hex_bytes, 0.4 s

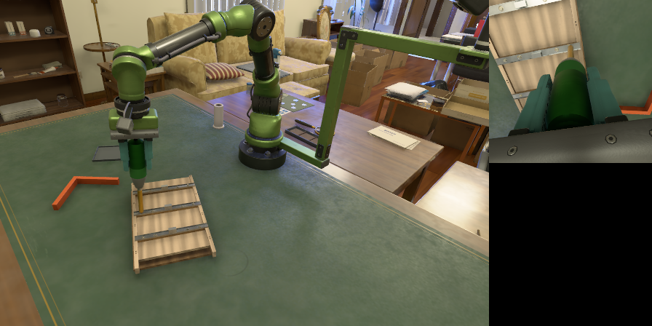R -224 387 597, -5 100 -3, -95 -6 -31, 38. Camera 1331, 3 53 85, 100 -5 0

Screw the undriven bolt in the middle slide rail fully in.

80683481486680A7FAB40
